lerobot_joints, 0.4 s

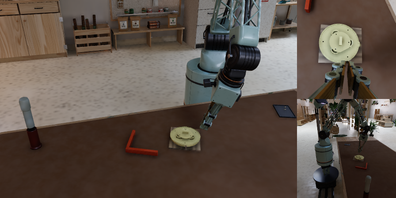R joints 38 33 118 -23 42 115, 442 -437 87, -31 -9 -95, -68 72 16, 6. Torso joints 8. Base. Camera 1111 -1125 736, -74 45 -49, 52 85 0
{"j1.pos": 38.3, "j2.pos": 32.9, "j3.pos": 118.2, "j4.pos": -22.7, "j5.pos": 42.4, "j6.pos": 115.2, "grip.pos": 3, "t1.pos": 8.0, "forward.pos": 0.0, "left.pos": 0.0, "turn_left.pos": 0.0}

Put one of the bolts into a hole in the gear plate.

{"j1.pos": 41.3, "j2.pos": 33.3, "j3.pos": 118.6, "j4.pos": -27.8, "j5.pos": 36.5, "j6.pos": 129.7, "grip.pos": 3, "t1.pos": 8.0, "forward.pos": 0.0, "left.pos": 0.0, "turn_left.pos": 0.0}
